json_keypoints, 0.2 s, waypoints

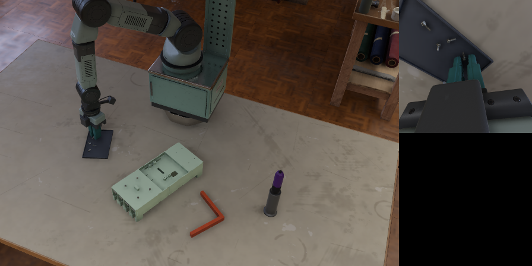R 291 -267 15, 0 0 -100, -33 -94 0, 12. Camera 1345 531 1347, -66 -23 -72, -37 93 4
{"arm": {"points": [290.7, -267.3, 135.4, 295.9, -252.0, 15.4, 285.4, -282.4, 15.4]}}

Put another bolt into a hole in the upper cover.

{"arm": {"points": [291.0, -267.6, 135.6, 294.1, -257.9, 15.6, 287.6, -277.0, 15.6]}}
